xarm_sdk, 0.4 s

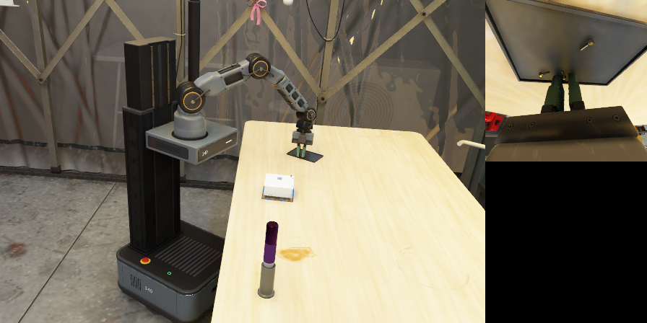R 423 365 780, 9 -25 -96, 94 34 0, 11. Base. Camera 1255 -1430 1613, -49 77 -41, 83 56 5
arm.set_servo_cartesian([422.7, 365.5, 779.7, 179.9, 15.7, 110.0])
arm.set_gripper_position(102)
base.move(0.0, 0.0, 0.0)

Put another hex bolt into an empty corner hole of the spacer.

arm.set_servo_cartesian([422.6, 363.6, 779.6, 179.9, 15.8, 110.0])
